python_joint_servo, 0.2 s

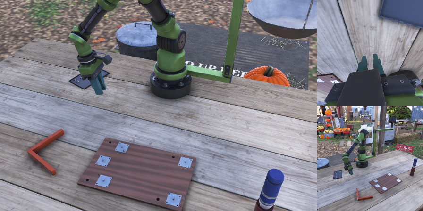R joints 9 31 -57 127 20 65 -26, 168 -226 807, -2 22 -97, -99 -11 -1, 21. Camera 966 331 1502, -72 -29 -64, -36 93 -1
arm.servo_j([0.153, 0.541, -0.992, 2.214, 0.347, 1.132, -0.447])
arm.gripper.move(0.021)

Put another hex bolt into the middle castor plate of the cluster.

arm.servo_j([0.339, 0.562, -0.977, 2.180, 0.272, 1.194, -0.600])
